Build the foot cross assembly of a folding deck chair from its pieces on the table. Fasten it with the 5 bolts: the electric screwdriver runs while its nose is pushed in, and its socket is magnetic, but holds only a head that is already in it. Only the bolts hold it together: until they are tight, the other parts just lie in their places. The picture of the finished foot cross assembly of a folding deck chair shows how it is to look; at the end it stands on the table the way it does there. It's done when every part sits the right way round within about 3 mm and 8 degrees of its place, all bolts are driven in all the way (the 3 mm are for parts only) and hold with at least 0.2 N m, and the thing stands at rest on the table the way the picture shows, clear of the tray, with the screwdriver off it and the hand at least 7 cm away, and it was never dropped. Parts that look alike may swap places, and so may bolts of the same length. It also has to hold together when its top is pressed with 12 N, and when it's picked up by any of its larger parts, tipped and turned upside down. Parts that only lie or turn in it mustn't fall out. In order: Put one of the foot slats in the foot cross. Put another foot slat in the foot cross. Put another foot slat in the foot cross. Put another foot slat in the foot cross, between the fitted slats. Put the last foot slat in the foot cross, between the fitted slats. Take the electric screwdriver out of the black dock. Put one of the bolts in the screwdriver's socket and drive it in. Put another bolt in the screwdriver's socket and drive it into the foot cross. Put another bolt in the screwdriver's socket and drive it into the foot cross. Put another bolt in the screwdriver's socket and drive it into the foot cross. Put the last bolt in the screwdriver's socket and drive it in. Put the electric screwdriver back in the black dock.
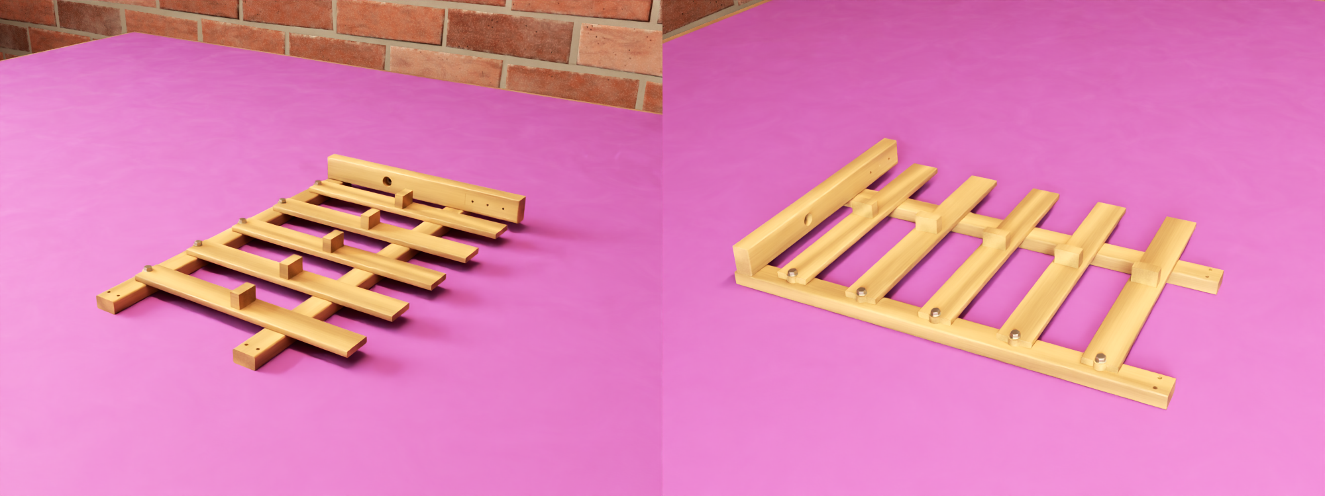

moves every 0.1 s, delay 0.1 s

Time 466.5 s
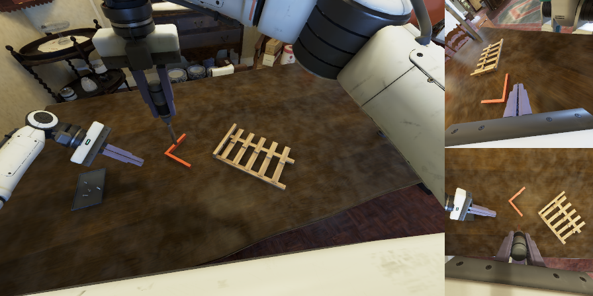C553 R462567330498600497598502518029e533516304 L431622328580561497472533410002e386575256 E493553

L547487502484491478500
L546488502483492478500
L543488502484494479500
L537490502486496482500
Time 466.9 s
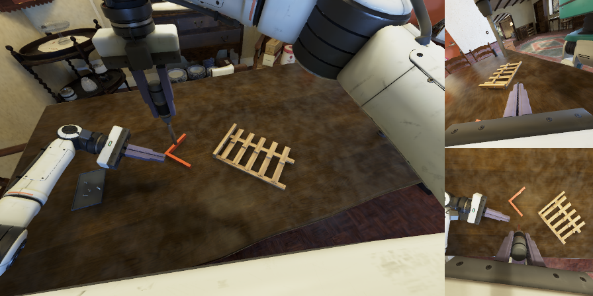C553 R462567330498600497598502518029e533516304 L452617329595530497492514401002e395583258 E493553

L528492502489497486500
L519494501492498490500
R500503500 L512496500495499494500
R500510500
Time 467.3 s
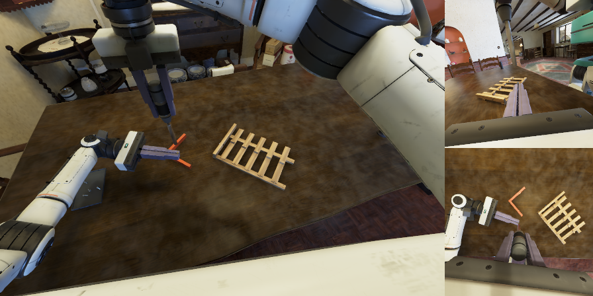C553 R462567330498600497598502518029e533516304 L463614329599510497497499400002e404588259 E493553

R500516500
R500516501
R500512501
R500505500
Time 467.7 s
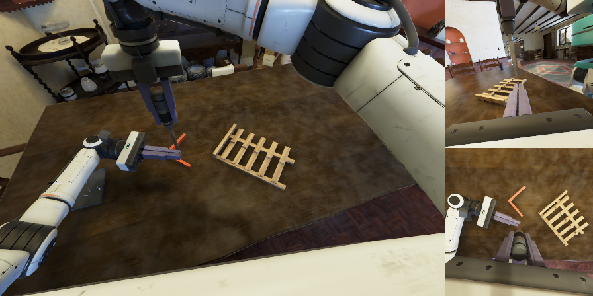C553 R462574330498600497598502518029e534519305 L464614329600509497498498400002e405589259 E493553

hold
hold
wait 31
R500501500
R500503500
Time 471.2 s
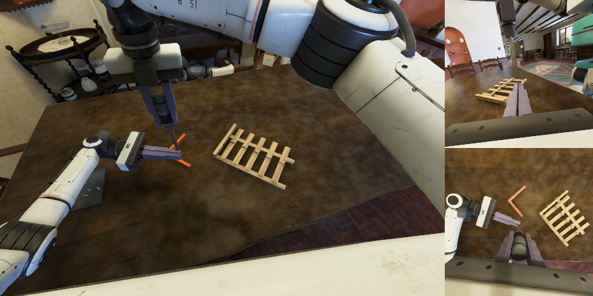C553 R462575330498600497598502518029e534520305 L464614329600509497497499400002e404588259 E493553

R501505500
R501505500
R501504500
R500504500
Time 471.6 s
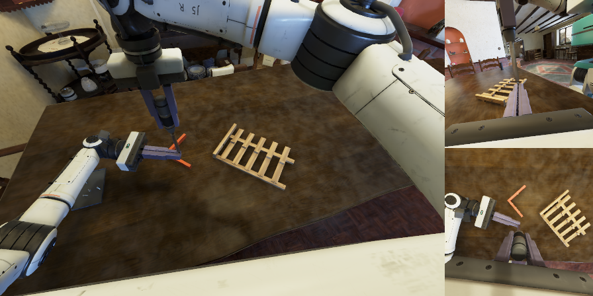C553 R462577330498600497598502518029e534521305 L464614329600509497497499400002e404588259 E493553

R500504500
R500503500
R500501500500496500500 L500499500500500499500
R500500500500491500500
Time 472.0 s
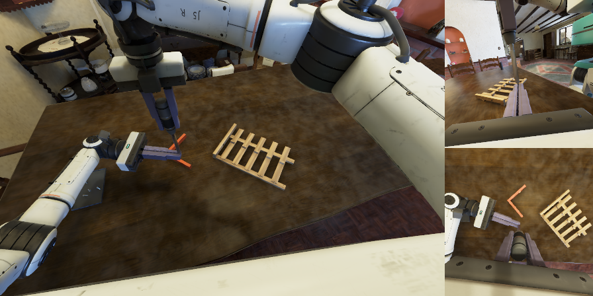C553 R462578330498600497598502519029e535522305 L464614329600510497498498400002e404589259 E493553

R500500500500489500500
R501501500500489500500
R501501499500489500500
R500501500500489500500
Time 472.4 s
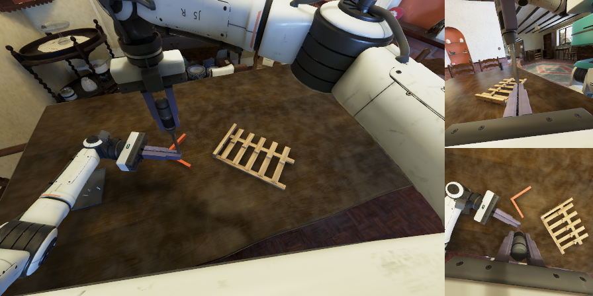C553 R462578330498600497594503535029e535522306 L464614329600509497497498400002e405589260 E493553

R500501500500489500500
R500501499500489500500
hold
R500501500500502500500
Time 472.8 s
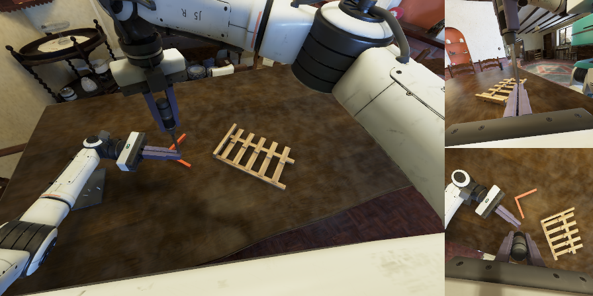C553 R462578330499600497587503550029e535522306 L464614329600509497497499400002e405589260 E493553

hold
hold
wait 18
R500501500500499500500
R500501499500495500500
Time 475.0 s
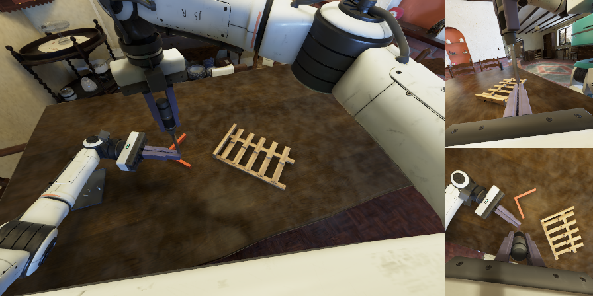C553 R462578330499600497588503547029e535522306 L464614329600509497497499400002e405589260 E493553

R500501499501490500500
R500502500500488500500
R500502501500489500500
R500502500500489500500
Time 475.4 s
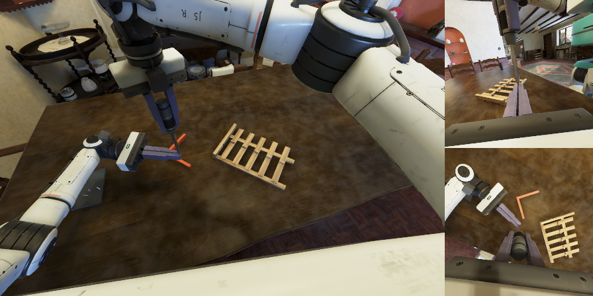C553 R462578329499600497582502558029e535522306 L464614329600509497498499400002e405589260 E493553

R500501500500489500500
R500501500500489500500
R500501500500490500500
R500501500500497500500
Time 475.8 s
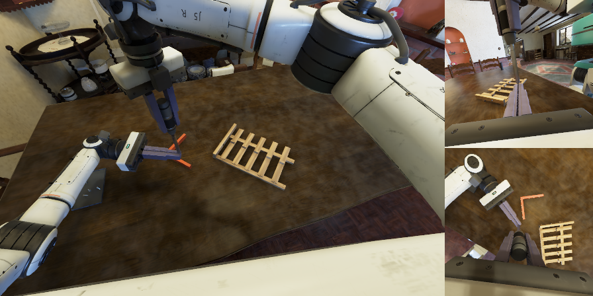C553 R462579329500600497571503570029e535522306 L464614329600509497498498400001e405589260 E493553

R500501500500503500500
hold
hold
hold
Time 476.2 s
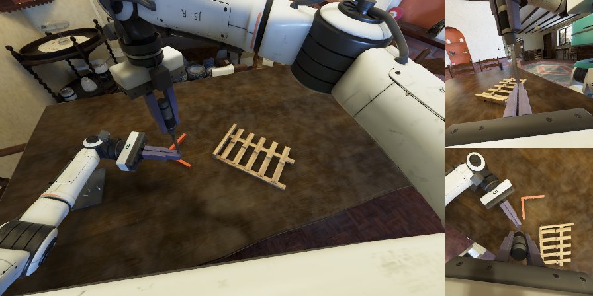C553 R462578329500600496570503571029e535522306 L464614329600509497497499400002e405588260 E493553

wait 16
R500501500501499500500
R500501500501495500500
R500501500500491500500
R500501500500489500500
R500501500500488500500
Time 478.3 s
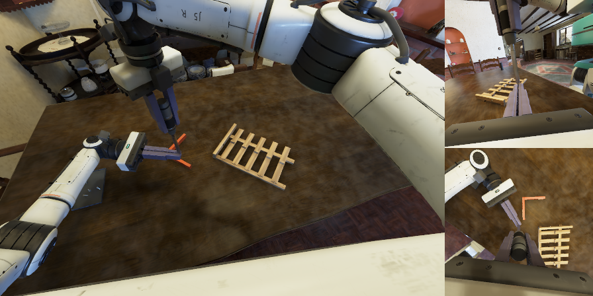C553 R462578329500600497565502576029e535522306 L464614329600509497498499400002e405589260 E493553

R500501500500488500500
R500501500500489500500
R500501500500489500500
R500501500500490500500
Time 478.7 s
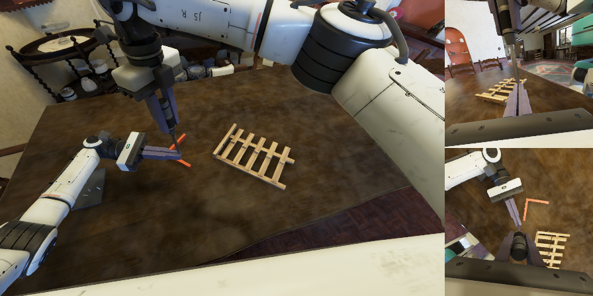C553 R462579329501600497550502586029e535522306 L464614329600509497497499400002e405589260 E493553

R500501500500496500500
R500501500500502500500
R500502500500503500500
hold
